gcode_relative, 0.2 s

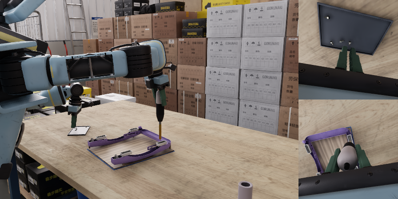R 621 -253 236, 21 -3 -98, -15 -99 0, 35. L 507 317 35, -12 11 -99, -70 -72 0, 8. Base. Camera -234 -1089 514, 67 71 -22, 72 -69 -2

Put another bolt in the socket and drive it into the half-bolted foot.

T1 G91 G1 X-0.3 Y-0.3 Z-1.1 A0.0 B0.0 C0.0 S0.0
T2 G91 G1 X-0.4 Y-0.2 Z-0.6 A0.0 B0.0 C0.5 S8.8
